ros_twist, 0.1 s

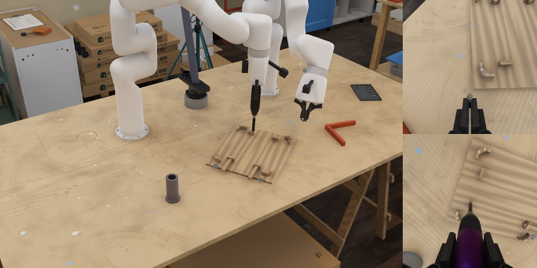R 341 46 195, -1 1 -100, 78 -63 -1, 35. L 435 213 96, 29 -50 -82, -86 -50 0, 2. Camera 1516 -924 983, -71 45 -54, 53 85 0

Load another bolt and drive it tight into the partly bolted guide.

right_twist: {linear: {x: 0.005, y: -0.013, z: -0.002}, angular: {x: 0.08, y: 0.05, z: 0.00}}
right_gripper: {position: 0.000}
left_twist: {linear: {x: 0.000, y: 0.000, z: 0.000}, angular: {x: 0.00, y: 0.00, z: 0.00}}
left_gripper: {position: 0.000}
